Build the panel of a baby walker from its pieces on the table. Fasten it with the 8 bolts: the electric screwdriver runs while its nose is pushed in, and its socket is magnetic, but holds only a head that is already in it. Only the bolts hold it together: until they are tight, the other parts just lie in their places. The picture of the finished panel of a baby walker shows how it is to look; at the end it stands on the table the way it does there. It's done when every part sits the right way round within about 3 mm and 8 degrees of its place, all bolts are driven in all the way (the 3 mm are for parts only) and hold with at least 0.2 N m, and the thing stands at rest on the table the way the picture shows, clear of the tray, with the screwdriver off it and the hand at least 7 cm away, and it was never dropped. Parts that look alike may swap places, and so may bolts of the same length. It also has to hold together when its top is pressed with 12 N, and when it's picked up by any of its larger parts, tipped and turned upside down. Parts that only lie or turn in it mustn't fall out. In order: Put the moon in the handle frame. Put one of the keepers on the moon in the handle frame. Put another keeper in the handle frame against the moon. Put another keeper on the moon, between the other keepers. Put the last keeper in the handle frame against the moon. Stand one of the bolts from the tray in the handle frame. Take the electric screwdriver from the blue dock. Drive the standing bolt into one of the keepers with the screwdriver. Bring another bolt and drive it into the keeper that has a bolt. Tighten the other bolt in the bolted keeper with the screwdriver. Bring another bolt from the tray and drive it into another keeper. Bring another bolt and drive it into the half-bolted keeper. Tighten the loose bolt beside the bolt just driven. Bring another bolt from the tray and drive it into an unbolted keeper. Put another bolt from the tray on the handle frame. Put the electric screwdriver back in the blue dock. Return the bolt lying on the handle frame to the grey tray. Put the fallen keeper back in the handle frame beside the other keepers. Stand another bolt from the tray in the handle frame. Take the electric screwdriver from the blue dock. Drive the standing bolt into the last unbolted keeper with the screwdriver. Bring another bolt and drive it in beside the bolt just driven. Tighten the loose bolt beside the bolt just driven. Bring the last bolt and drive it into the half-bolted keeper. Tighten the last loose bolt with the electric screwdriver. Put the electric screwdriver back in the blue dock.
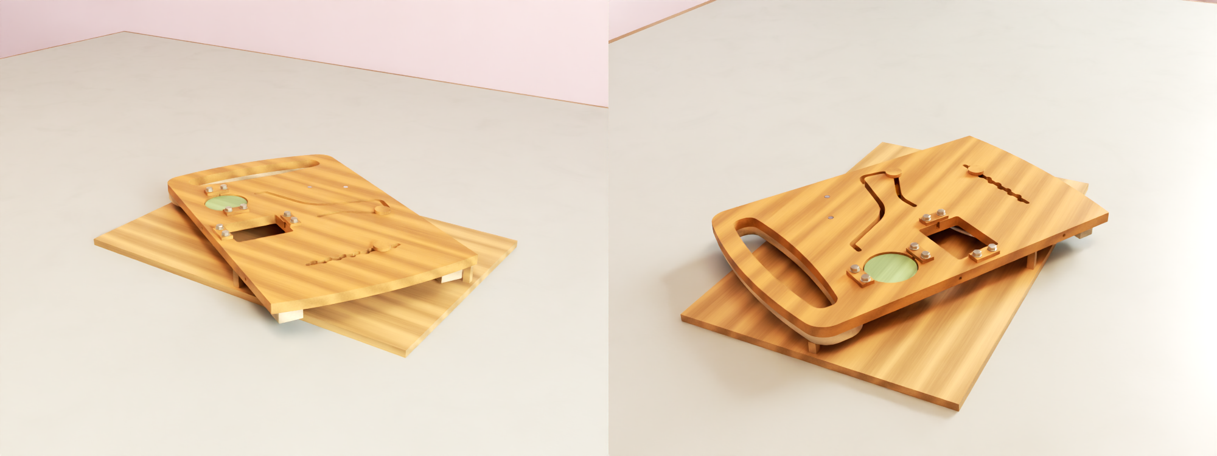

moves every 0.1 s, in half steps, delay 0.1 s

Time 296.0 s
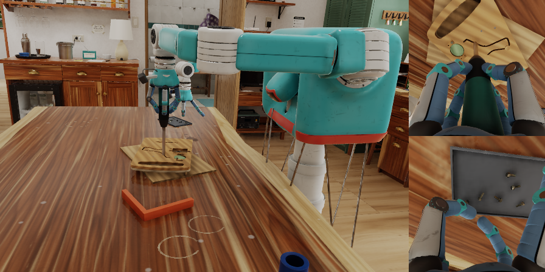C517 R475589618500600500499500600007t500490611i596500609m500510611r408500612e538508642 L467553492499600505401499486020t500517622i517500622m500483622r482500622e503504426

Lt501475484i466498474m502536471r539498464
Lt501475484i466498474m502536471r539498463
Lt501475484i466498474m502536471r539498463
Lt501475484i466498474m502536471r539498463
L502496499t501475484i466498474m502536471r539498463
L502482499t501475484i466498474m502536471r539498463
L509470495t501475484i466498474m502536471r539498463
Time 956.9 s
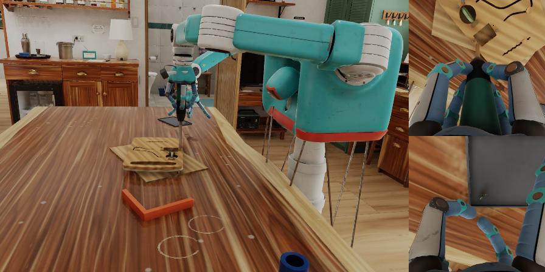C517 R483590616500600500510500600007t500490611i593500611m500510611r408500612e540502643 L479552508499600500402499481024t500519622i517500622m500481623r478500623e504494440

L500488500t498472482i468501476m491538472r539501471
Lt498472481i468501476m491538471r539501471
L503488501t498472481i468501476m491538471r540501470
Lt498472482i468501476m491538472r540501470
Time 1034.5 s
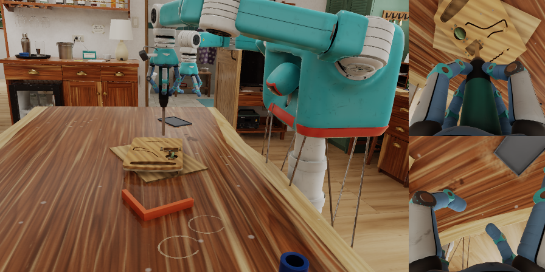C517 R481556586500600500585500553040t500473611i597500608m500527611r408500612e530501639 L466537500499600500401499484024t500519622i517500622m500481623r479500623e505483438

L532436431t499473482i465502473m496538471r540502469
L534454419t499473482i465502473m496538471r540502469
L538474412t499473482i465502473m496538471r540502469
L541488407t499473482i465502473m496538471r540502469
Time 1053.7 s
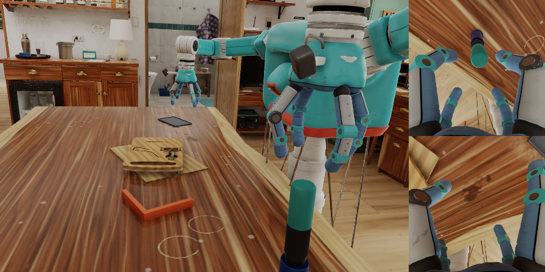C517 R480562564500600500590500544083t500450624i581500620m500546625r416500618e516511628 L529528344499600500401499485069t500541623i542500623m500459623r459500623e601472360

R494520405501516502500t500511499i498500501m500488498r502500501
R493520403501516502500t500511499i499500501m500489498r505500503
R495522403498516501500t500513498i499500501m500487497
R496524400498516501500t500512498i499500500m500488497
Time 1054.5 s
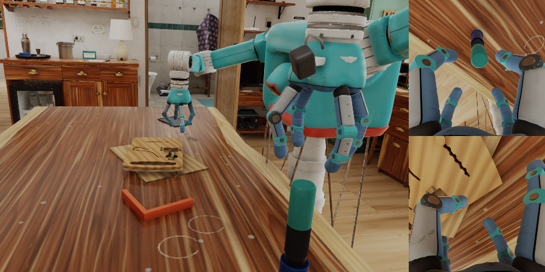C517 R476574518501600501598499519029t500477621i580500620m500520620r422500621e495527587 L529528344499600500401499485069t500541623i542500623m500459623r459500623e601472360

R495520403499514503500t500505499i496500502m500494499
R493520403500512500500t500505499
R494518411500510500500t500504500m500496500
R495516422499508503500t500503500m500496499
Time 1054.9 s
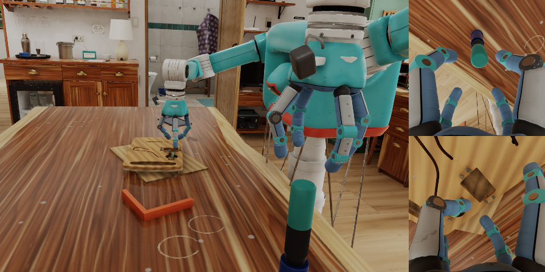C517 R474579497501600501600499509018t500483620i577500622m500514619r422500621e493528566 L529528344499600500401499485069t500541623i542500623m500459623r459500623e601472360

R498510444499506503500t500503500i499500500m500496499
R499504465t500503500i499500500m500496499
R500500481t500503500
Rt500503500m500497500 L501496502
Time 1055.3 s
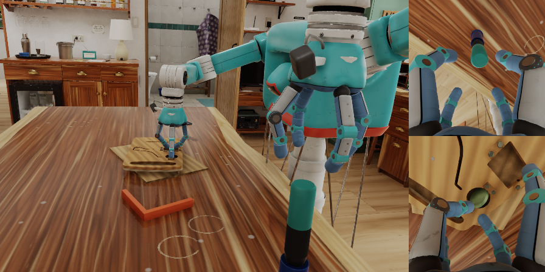C517 R474581488500600501600500507011t500486620i575500622m500510618r422500621e494528558 L529528344499600500401499485069t500541623i542500623m500459623r459500623e601472360

Rt500503500m500497500
Rt500503500m500497500
Rt500503499m500497499
Rt500503499m500497499
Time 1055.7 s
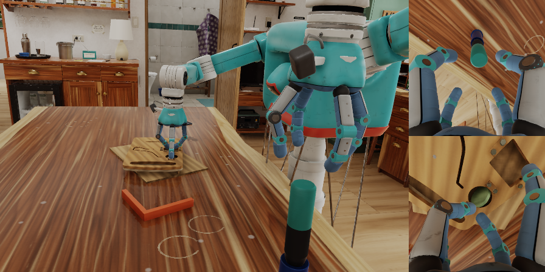C517 R474581488499600501600500507002t500491619i575500622m500506617r422500621e494528557 L529528345499600500401499485069t500541623i542500623m500459623r459500623e601472360

Rt500503499m500497499
Rt500502500
Rm500498500
Rt500502500m500498500
Rm500497500
Rt500503499
Rt500503499m500496499
hold
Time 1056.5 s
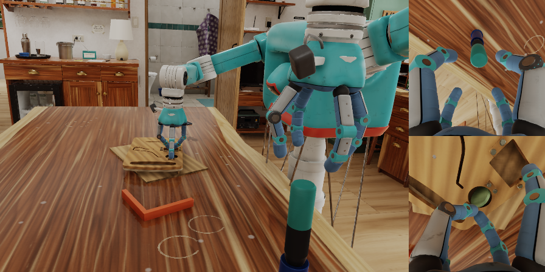C517 R474581488500600501600500507000t500493620i575500622m500504618r422500621e494528557 L529528345499600500401499485069t500541623i542500623m500459623r459500623e601472360

Rt500504499m500496498
Rm500496498
hold
Rt500504498m500495498
Rt500504498
hold
Rt500505498m500494497
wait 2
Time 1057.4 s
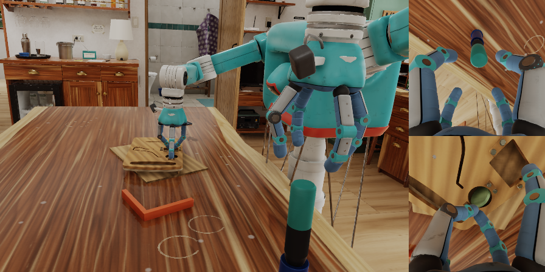C517 R474581488500600501600500507000t500494621i575500622m500503620r422500621e494528557 L529528345499600500401499485069t500541623i542500623m500459623r459500623e601472360

Rt500505497m500493496
hold
Rm500494496
Rm500494497
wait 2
Rt500497502i517500490m500505503r485500490
hold
Ri514500491
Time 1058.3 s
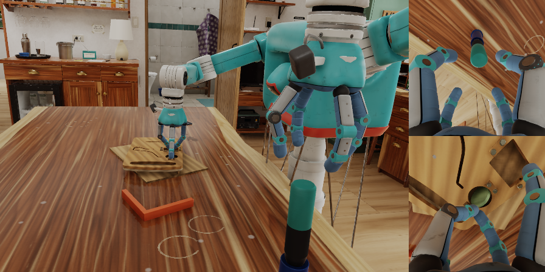C517 R474581488500600501600500507000t500494621i579500620m500504621r419500620e494528557 L529528345499600500401499485069t500541623i542500623m500459623r459500623e601472360

Ri509500493r493500494
Rr495500496
hold
hold
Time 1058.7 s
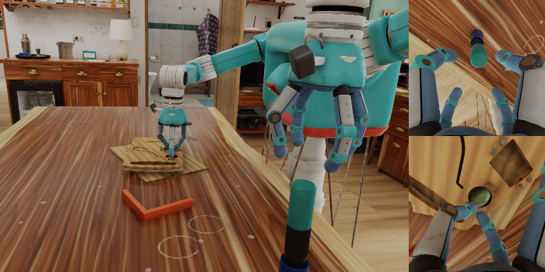C517 R474581488500600501600500507003t500491623i595500610m500508623r406500610e494528557 L529528345499600500401499485069t500541623i542500623m500459623r459500623e601472360

hold
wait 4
Rt500499500m500502500
R503496501t500495500m500506500
R507498502t500497500m500503500
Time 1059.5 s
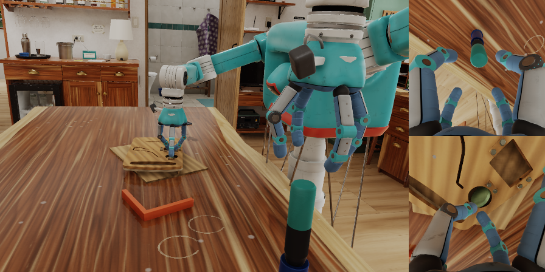C517 R474581488500600501600500507005t500491623i596500609m500509623r404500608e494528557 L529528345499600500401499485069t500541623i542500623m500459623r459500623e601472360

R512500504t500492500m500509500
R515498508t500490500m500510500
R517498507
R517498507t500490501m500510501
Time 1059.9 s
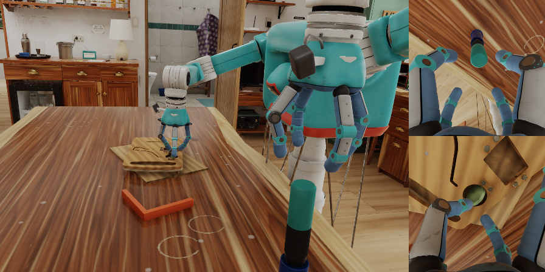C517 R476582489499600500600501507023t500481623i596500609m500518623r404500608e494529559 L529528345499600500401499485069t500541623i542500623m500459623r459500623e601472360

R517500507t500494500
R517500507t500491500m500510500
R515508506
R509520503t500487500m500514500
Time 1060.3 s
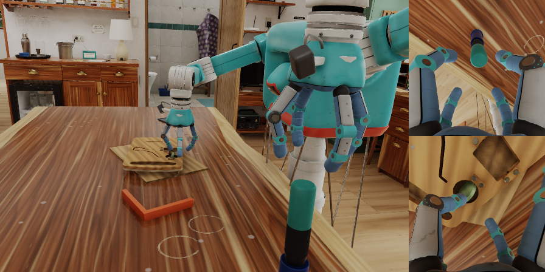C517 R480583491499600501600501507045t500470623i596500609m500529623r404500608e495531561 L529528345499600500401499485069t500541623i542500623m500459623r459500623e601472360

R506520500t500483500m500518500
R503514501
R503508501
hold
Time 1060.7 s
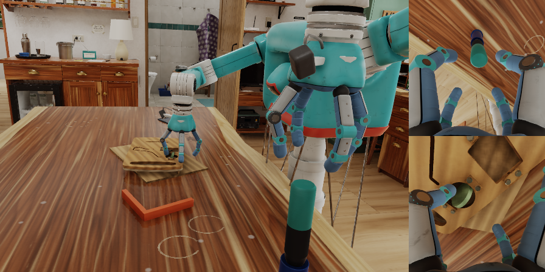C517 R481587491499600501600500507076t500455623i596500609m500544623r404500608e496533562 L529528344499600500401499485069t500541623i542500623m500459623r459500623e601472360

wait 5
R502496499
R504496501
R508496499
R509496501
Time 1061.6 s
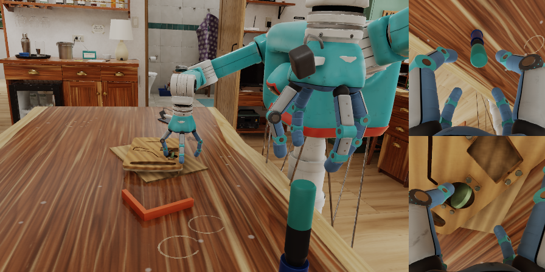C517 R481587491499600500600500507080t500453623i596500609m500547623r404500608e496533562 L529528345499600500401499485069t500541623i542500623m500459623r459500623e601472360

R511496501
R509496503
R509496501
R511496501
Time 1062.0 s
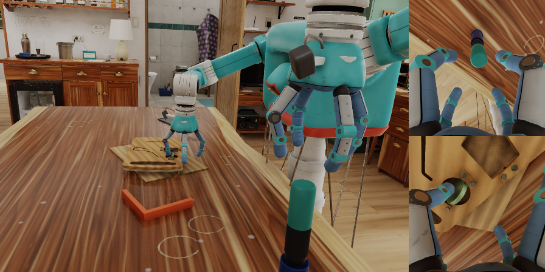C517 R483587491499600501600501507080t500453623i596500609m500547623r404500608e496534562 L529528345499600500401499485069t500541623i542500623m500459623r459500623e601472360

R511496501
R509496501
R508496499
R506496500
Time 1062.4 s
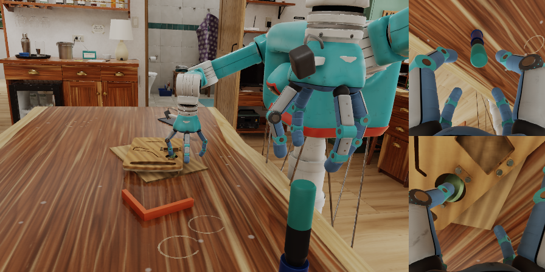C517 R485587491499600500600501507080t500453623i596500609m500547623r404500608e496534563 L529528345499600500401499485069t500541623i542500623m500459623r459500623e601472360

R506498500
hold
hold
hold
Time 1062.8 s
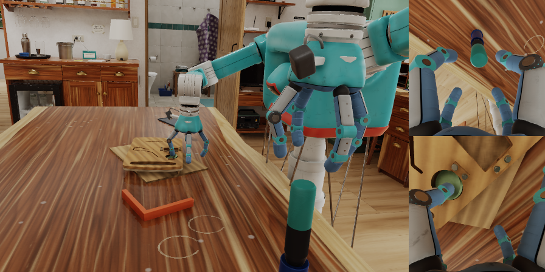C517 R486587491499600501600501507080t500453623i596500609m500547623r404500608e496534563 L529528345499600500401499485069t500541623i542500623m500459623r459500623e601472360

hold
hold
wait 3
R502494499
R500486500
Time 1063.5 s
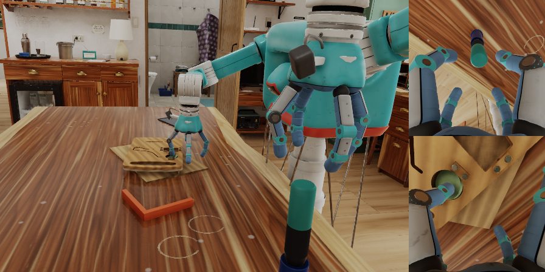C517 R486587491499600501600500507080t500453623i596500609m500547623r404500608e496534563 L529528345499600500401499485069t500541623i542500623m500459623r459500623e601472360

R496478499t500504500m500496500
R487476498t500505500m500495500
R480478496t500509500m500491500
R477486495t500512500m500488500
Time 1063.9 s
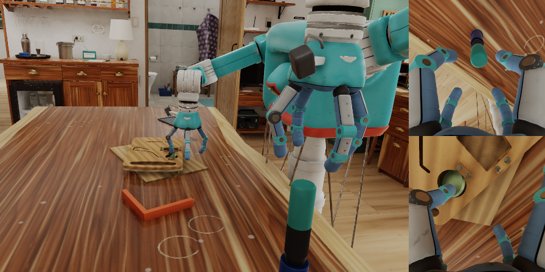C517 R484584491499600501600501507074t500456623i596500609m500544623r404500608e495532562 L529528345499600500401499485069t500541623i542500623m500459623r459500623e601472360

R477492493t500512500m500488500
R474494492t500512500m500488500
R474494492t500512500m500488500
R477494495t500512500m500488500
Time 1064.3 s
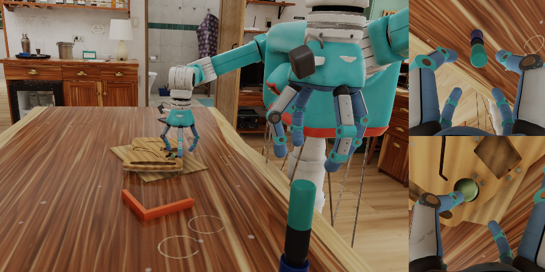C517 R479582489500600501600500507048t500470623i596500609m500531623r404500608e495530560 L529528345499600500401499485069t500541623i542500623m500459623r459500623e601472360

R482494496t500506500m500495500
R488494496t500506500m500495500
R493496498t500506500m500495500
Rm500495500
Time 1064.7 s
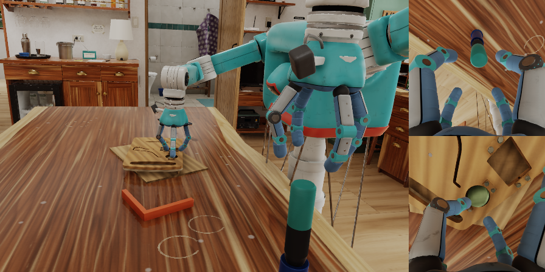C517 R475582488500600501600500507027t500481623i596500609m500522623r404500608e494528558 L529528345499600500401499485069t500541623i542500623m500459623r459500623e601472360

R500496500t500506500m500494500
Rt500506500m500494500
Rm500494500
Rm500494500
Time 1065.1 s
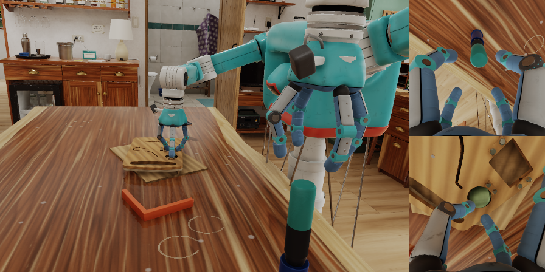C517 R474582488500600501600500507012t500490624i596500609m500515624r404500608e494528557 L529528344499600500401499485069t500541623i542500623m500459623r459500623e601472360

Rt500503499m500496499
Rt500506497i498500502m500492496r501500501
Rt500500499i501500500m500498500r501500500
Rt500498501
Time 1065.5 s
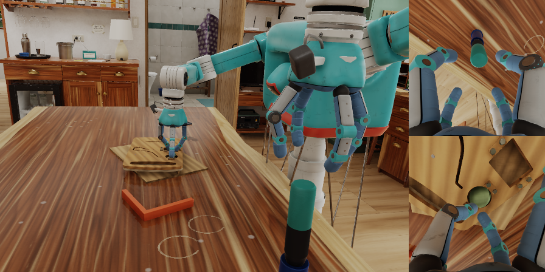C517 R474582488500600501600500507003t500493622i596500609m500509622r404500609e494528557 L529528345499600500401499485069t500541623i542500623m500459623r459500623e601472360

Rr499500499
Ri501500499r497500497
Rr497500497
Rr497500497
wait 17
R503496501t500495500m500505500
R508496504t500497500m500503500
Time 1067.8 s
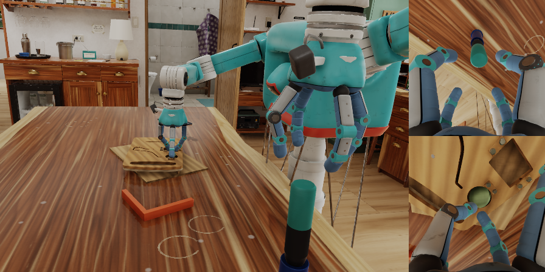C517 R474582488500600501600500507004t500491623i595500610m500509624r407500611e494528558 L529528345499600500401499485069t500541623i542500623m500459623r459500623e601472360

R513498506t500492500m500508500
R515498508t500490500m500510500
R517498507t500493500m500508500
R516498505t500491500m500510500
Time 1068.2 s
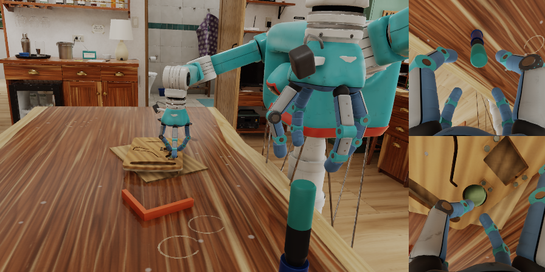C517 R477582489499600500600501507023t500481623i595500610m500518623r406500611e494529560 L529528345499600500401499485069t500541623i542500623m500459623r459500623e601472360

R518498504t500495500m500506500
R519500506t500491500m500509500
R515508506t500494500
R509518503t500488500m500513500
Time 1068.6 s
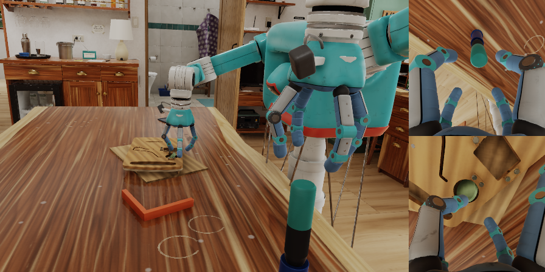C517 R480583491499600501600501507040t500473623i595500610m500526623r406500611e495531562 L529528345499600500401499485069t500541623i542500623m500459623r459500623e601472360

R504520501t500482500m500519500
R503514501
R501506502
hold
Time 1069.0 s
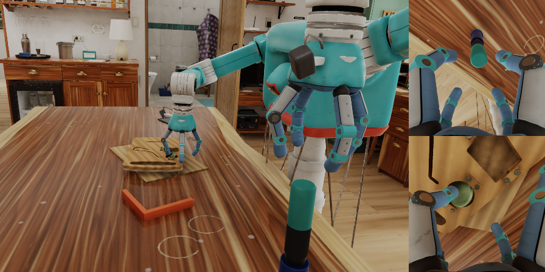C517 R481587491500600501600500507075t500455624i595500610m500544624r406500611e495533562 L529528345499600500401499485069t500541623i542500623m500459623r459500623e601472360

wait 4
R502496499
R504496499
R506496500
R506496500
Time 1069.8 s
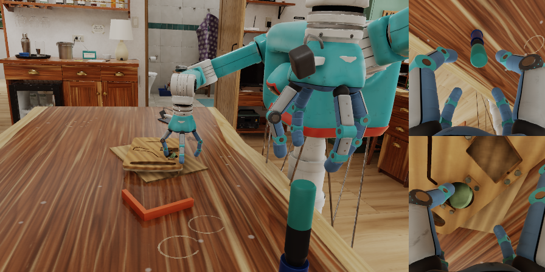C517 R481587491499600500600500507079t500454623i595500610m500546623r406500611e496533562 L529528345499600500401499485069t500541623i542500623m500459623r459500623e601472360

R507498502
R509498501
R509496501
R509496501
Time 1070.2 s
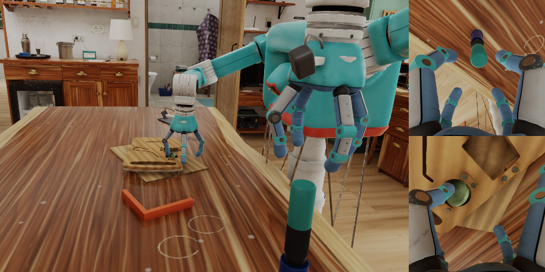C517 R483587491499600501600501507079t500454623i595500610m500546623r406500611e496533562 L529528345499600500401499485069t500541623i542500623m500459623r459500623e601472360

R509496501e505510503
R509496501
R510498499
R508498499
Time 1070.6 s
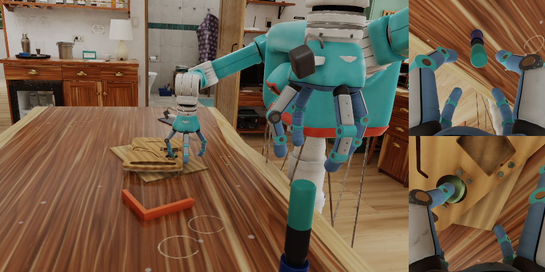C517 R484587491500600500600500507079t500454623i595500610m500546623r406500611e496534563 L529528345499600500401499485069t500541623i542500623m500459623r459500623e601472360

R508496499
hold
R504496501
hold
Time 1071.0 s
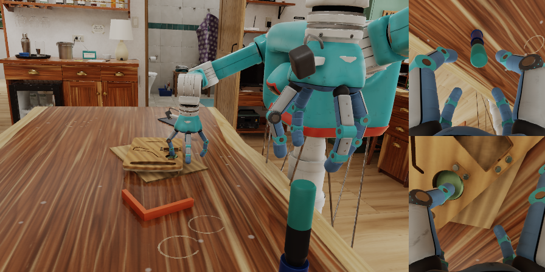C517 R486587491499600500600501507079t500454623i595500610m500546623r406500611e496535563 L529528345499600500401499485069t500541623i542500623m500459623r459500623e601472360

hold
hold
hold
hold
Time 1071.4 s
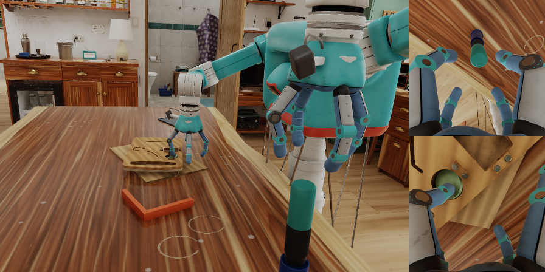C517 R486587491499600501600500507079t500454623i595500610m500546623r406500611e496535563 L529528345499600500401499485069t500541623i542500623m500459623r459500623e601472360

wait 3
R500488500
R498480501t500503500m500497500
R489476497t500505500m500495500
R480476496t500508500m500492500
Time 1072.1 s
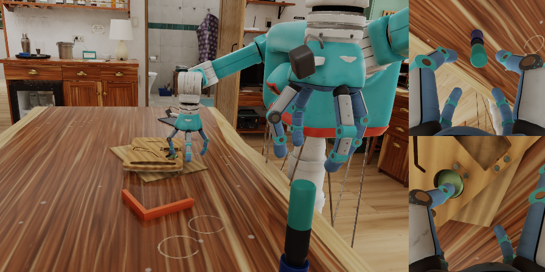C517 R486585491499600501600500507078t500454623i595500610m500546623r406500611e496534563 L529528345499600500401499485069t500541623i542500623m500459623r459500623e601472360

R477482493t500512500m500488500
R476490491t500512500m500488500
R476492491t500513500m500488500r498500498
R475492494t500513500m500487500
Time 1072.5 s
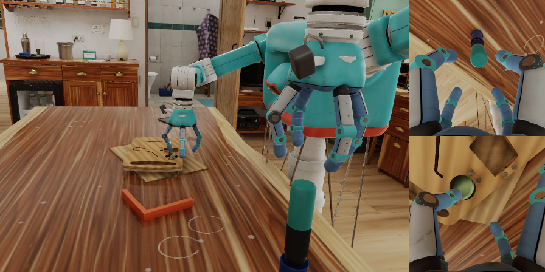C517 R480582490500600501600500507051t500468624i595500610m500533623r406500611e495530560 L529528345499600500401499485069t500541623i542500623m500459623r459500623e601472360

R477494495t500513500m500487500
R481494494t500506500m500494500
R488494496t500506499m500494499r497500497
R493496498t500506499m500494499
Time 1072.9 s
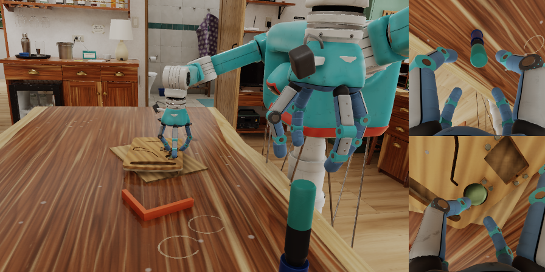C517 R475582488500600501600500507027t500481624i595500610m500522624r407500611e495529558 L529528345499600500401499485069t500541623i542500623m500459623r459500623e601472360

Rm500494500
R498496501t500505500m500495500
R500496500t500504500m500495500
Rt500504500m500495500
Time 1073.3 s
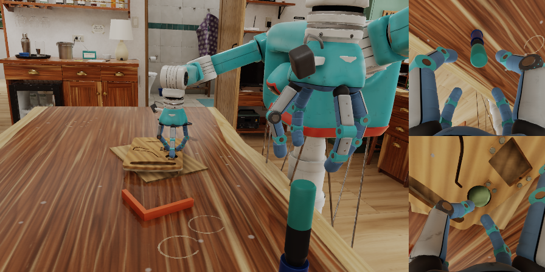C517 R474582488500600501600500507015t500487623i595500610m500516623r407500612e495529557 L529528345499600500401499485069t500541623i542500623m500459623r459500623e601472360

Rt500503500m500495500
Ri501500499m500497499
Rt500505498i499500500m500492496r498500498
Rt500509495i497500503m500488493r501500501
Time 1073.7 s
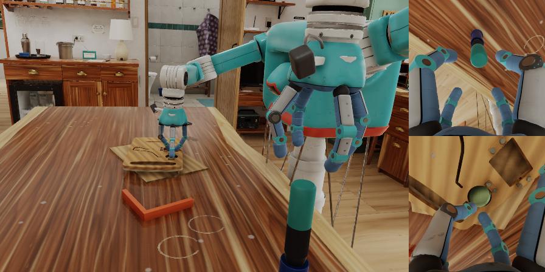C517 R474582488500600501600500507006t500491623i595500610m500511623r407500612e494529557 L529528345499600500401499485069t500541623i542500623m500459623r459500623e601472360

Ri495500504m500488493r504500503
Ri495500504m500492496r505500503
Ri495500504r505500503
Ri495500503r506500504
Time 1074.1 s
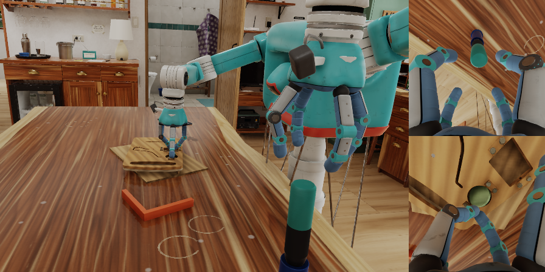C517 R474582488500600501600500507000t500495621i590500614m500505620r411500615e495529557 L529528345499600500401499485069t500541623i542500623m500459623r459500623e601472360

Rm500493496r506500503
Ri498500501r506500503
Rt500496502i511500491m500504503r489500492
Ri511500492r488500492
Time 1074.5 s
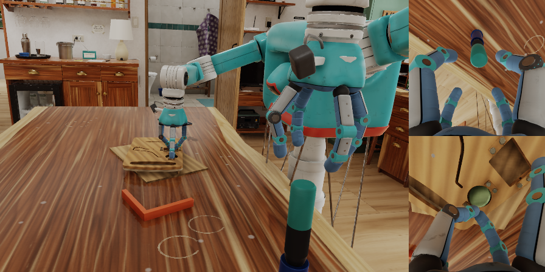C517 R474582488500600501600500507000t500495621i585500617m500505620r419500619e495529557 L529528345499600500401499485069t500541623i542500623m500459623r459500623e601472360

Ri510500492r489500493
Rr494500495
Ri501500499
Ri502500498
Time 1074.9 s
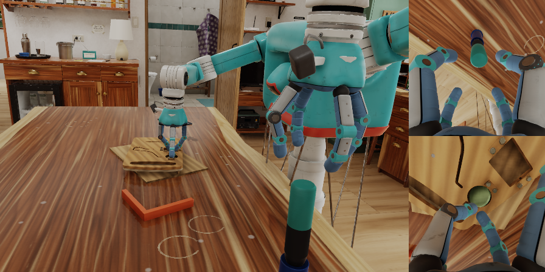C517 R474582488500600501600500507003t500492623i595500609m500508623r406500610e495529557 L529528345499600500401499485069t500541623i542500623m500459623r459500623e601472360

hold
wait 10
R503496501t500495500m500505500
R505496503
R510498505t500494500m500507500
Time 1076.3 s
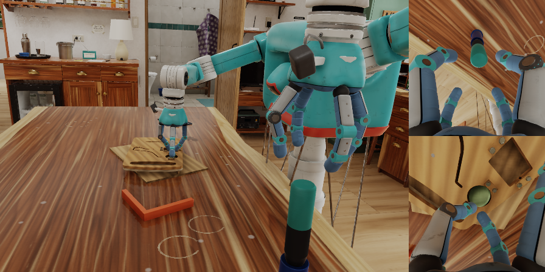C517 R475581488500600500600500507010t500488623i595500610m500511623r404500609e494529558 L529528344499600500401499485069t500541623i542500623m500459623r459500623e601472360

R513498506t500488500m500513500
R515498506t500494500m500507500
R517496507t500489500m500512500
R519498506t500495500m500506500
